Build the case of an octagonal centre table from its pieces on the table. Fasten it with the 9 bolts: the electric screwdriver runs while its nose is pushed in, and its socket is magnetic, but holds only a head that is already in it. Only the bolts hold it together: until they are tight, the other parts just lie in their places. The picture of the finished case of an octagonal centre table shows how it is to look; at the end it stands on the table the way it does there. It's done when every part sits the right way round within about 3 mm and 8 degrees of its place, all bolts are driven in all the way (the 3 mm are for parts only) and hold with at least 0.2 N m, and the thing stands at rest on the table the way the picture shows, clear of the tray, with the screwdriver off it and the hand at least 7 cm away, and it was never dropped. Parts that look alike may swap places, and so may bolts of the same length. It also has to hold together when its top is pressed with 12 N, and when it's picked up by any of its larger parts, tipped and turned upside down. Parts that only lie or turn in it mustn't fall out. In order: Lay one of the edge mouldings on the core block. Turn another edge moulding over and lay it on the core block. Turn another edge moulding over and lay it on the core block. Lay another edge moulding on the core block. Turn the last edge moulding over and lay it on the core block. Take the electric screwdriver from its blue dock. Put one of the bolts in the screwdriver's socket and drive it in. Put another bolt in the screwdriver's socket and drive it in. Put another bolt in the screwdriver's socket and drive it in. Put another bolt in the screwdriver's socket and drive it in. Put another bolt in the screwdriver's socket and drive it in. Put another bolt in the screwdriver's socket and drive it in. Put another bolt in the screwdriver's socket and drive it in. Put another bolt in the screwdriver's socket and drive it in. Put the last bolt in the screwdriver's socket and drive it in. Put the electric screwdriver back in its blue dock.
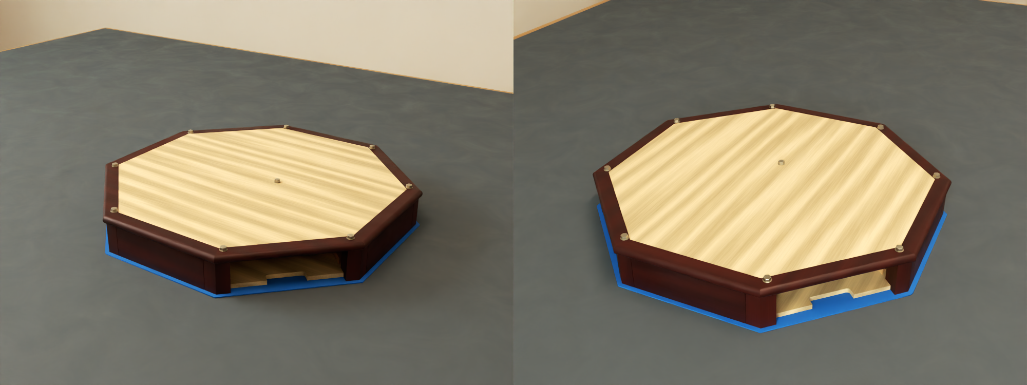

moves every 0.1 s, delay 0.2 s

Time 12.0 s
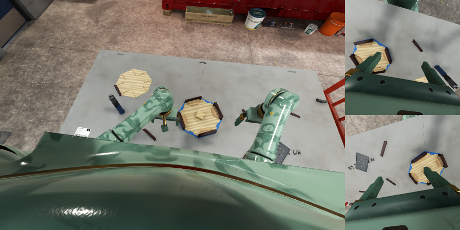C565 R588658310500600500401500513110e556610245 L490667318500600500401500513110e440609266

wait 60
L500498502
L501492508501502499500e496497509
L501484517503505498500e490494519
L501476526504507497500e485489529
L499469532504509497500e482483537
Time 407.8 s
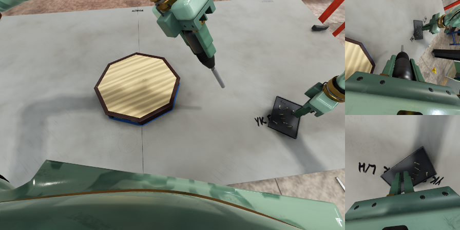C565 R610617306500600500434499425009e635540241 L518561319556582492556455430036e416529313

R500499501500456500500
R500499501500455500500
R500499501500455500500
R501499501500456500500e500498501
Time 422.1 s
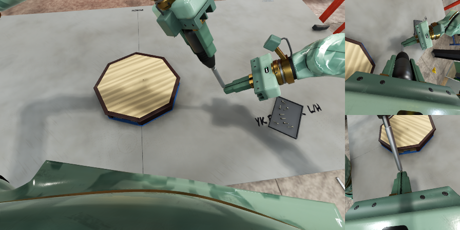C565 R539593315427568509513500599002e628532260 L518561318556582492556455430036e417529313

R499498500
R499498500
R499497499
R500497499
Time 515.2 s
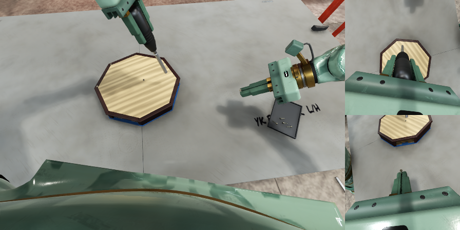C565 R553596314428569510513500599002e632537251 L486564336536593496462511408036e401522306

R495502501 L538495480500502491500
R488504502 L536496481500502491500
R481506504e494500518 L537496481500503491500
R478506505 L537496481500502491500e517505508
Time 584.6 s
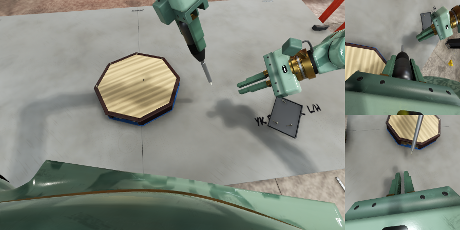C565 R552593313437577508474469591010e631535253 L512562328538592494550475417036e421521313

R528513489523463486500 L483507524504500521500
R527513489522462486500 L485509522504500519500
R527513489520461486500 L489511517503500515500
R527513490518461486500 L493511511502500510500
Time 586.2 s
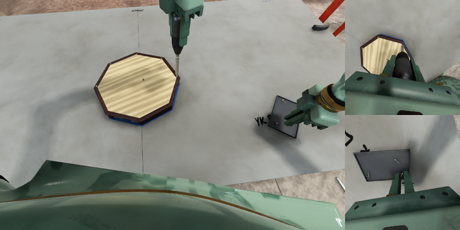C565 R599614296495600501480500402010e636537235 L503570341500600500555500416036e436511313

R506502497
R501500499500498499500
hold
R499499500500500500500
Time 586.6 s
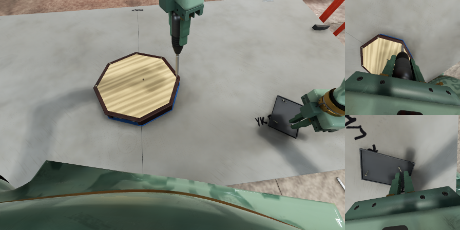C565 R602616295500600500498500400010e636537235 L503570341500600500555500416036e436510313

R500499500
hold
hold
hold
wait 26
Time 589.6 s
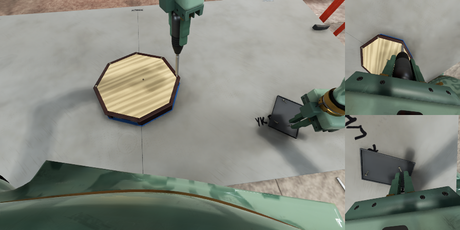C565 R602616295499600500498500400010e636537235 L503570341500600500555500416036e436510313

hold
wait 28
L500499499
L500502500
L500506500
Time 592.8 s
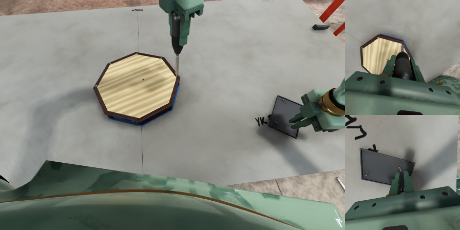C565 R602616295499600500498500400010e636537235 L503570341500600500555500416036e436510313

L501507501
L501506501
hold
L499500499
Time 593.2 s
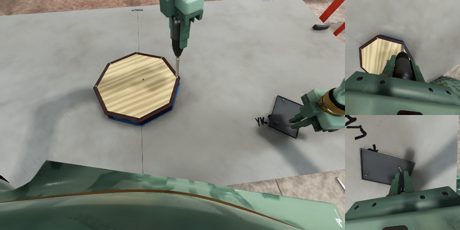C565 R602616295499600500498500400010e636537235 L503573342500600500555500416036e437512313

L499499499
hold
hold
L500499500
L500500499
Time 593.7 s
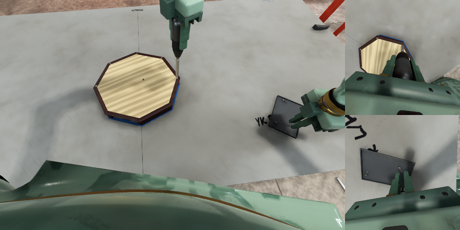C565 R602616295499600500498500400010e636537235 L503573342500600500555500416036e436513314

L500500499
L500500499
L500500499
hold
hold
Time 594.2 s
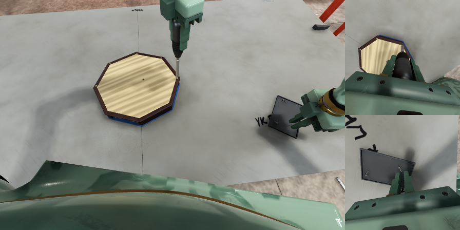C565 R602616295499600500498500400010e636538235 L504574342500600500555500416036e437513314

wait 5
L499499499
L499500499
L499501499
L500502499
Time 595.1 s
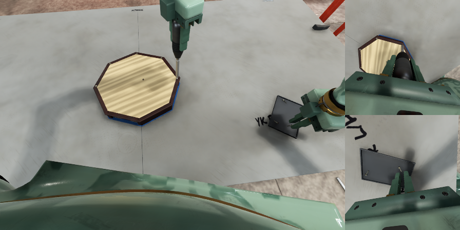C565 R602616295499600500498500400010e636537235 L503574342500600500555500416036e436513314

L500502499
L500502499500500501500
L499502499
L499503499
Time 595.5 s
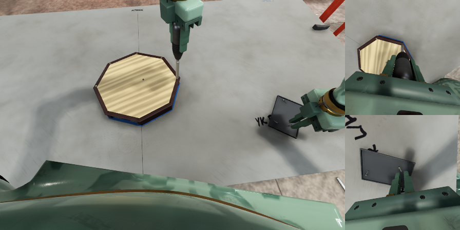C565 R602616295499600500498500400010e636537235 L504576342500600500555500416036e436514314

hold
L499503499
hold
hold
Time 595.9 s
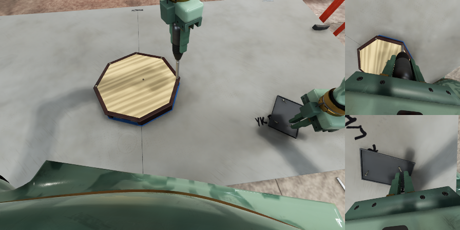C565 R602616295499600500498500400010e636538235 L504576342500600501555500416036e436514314

hold
hold
hold
hold
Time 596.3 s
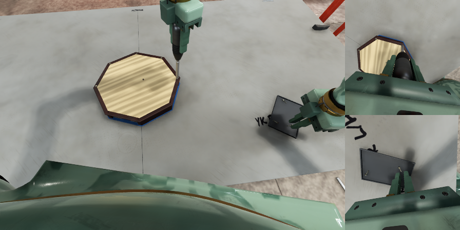C565 R602616295499600500498500400010e636538235 L503576342500600501555500416036e436514314

hold
hold
L499502500
L499503500
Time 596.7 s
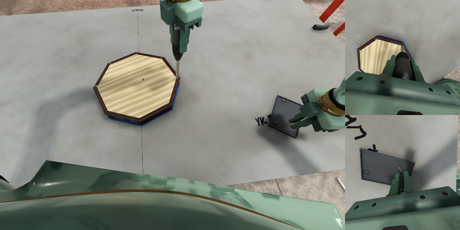C565 R602616295499600500498500400010e636538235 L503576342500600501555500416036e436514314

hold
hold
hold
L499503499
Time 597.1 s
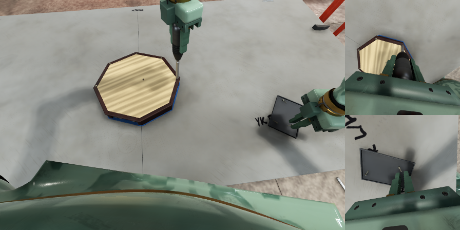C565 R602616295499600500498500400010e636538235 L503576342500600500555500416036e436514314

hold
hold
L499503500
hold
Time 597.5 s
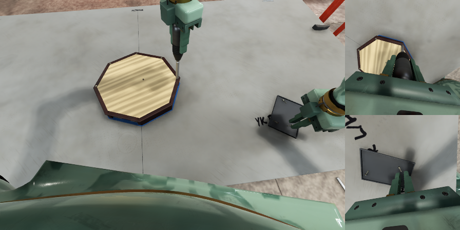C565 R602616295499600500498500400010e636538235 L504577342500600501555500416036e436514314

hold
L499503499
hold
L499504499
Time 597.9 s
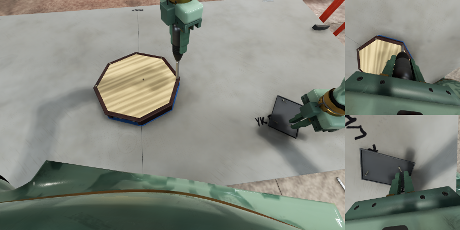C565 R602616295499600500498500400010e636538235 L504577342500600500555500416036e437515314

hold
hold
L499503500
hold
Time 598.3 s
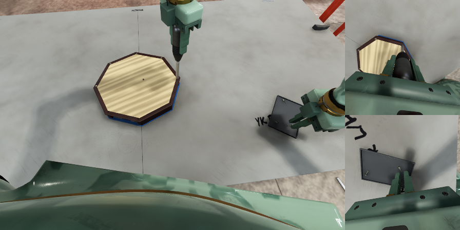C565 R602616295499600500498500400010e636538235 L504577342500600501555500416036e436515314

hold
L499504499
hold
hold
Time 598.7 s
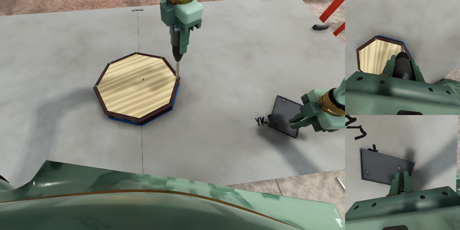C565 R602616295499600500498500400010e636538235 L504577342500600500555500416036e437515314

hold
hold
L499504500
hold
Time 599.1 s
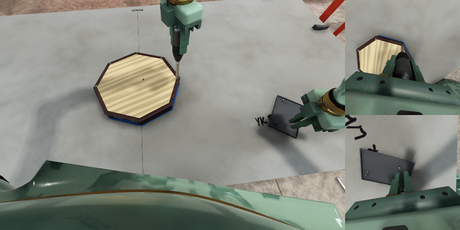C565 R602616295499600500498500400010e636538235 L504577342500600500555500416036e437515314

hold
L499504499
hold
hold
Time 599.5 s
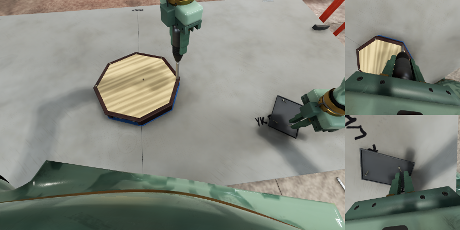C565 R602616295499600500498500400010e636538235 L504578342500600500555500416036e437515314

hold
hold
hold
hold
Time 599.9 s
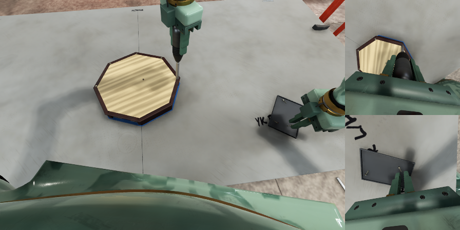C565 R602616295499600500498500400010e636538235 L504578342500600500555500416036e437515314

hold
hold
hold
hold
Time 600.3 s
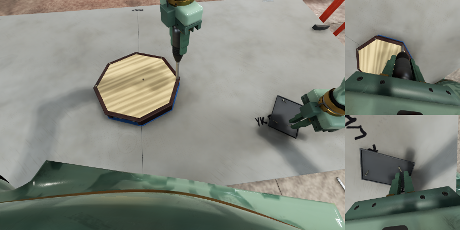C565 R602616295499600500498500400010e636538235 L504578342500600500555500416036e437515314

hold
hold
hold
hold
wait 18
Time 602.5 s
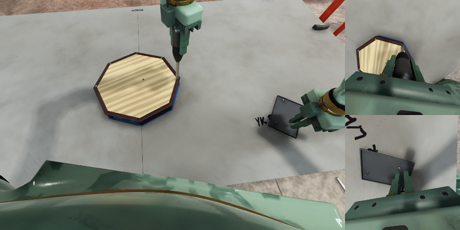C565 R602616295499600500498500400010e636538235 L504578342500600500555500416036e437515314

hold
hold
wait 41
R500500500500497500500
R500500502500494499500 L499502499
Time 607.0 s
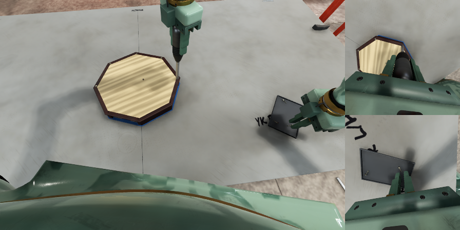C565 R602616295499600500498500400010e636538235 L504578342500600500555500416036e437515314

R500500503500492499500 L499499500
R500500502500492500500 L499496500
R500500501500494500500 L500492499
L500487498500500500500
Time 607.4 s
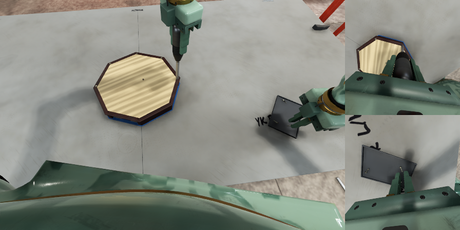C565 R602616296500600500508500400010e636538236 L504577342500600500555500416036e437515314

L502480493499498496500
L506478487498497491500
L510480481497496486500
L513482475496494482500
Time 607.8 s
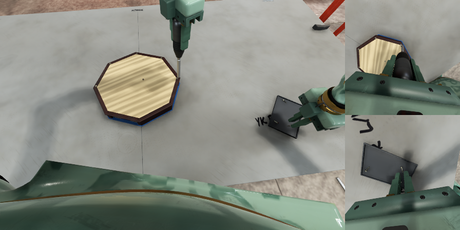C565 R602616296500600500511500401010e636538236 L505570339506600499557496418036e434513313

L514483471496493480500
L515484471495494479500
L515487472494494480500
L515490474494494481500
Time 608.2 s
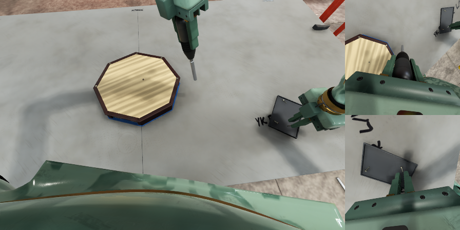C565 R602616296500600500511500401010e636538236 L511563328534594496559475424036e422519313

L513492478495495485500
L509494485496497489500
L505497491498499493500
L502499496
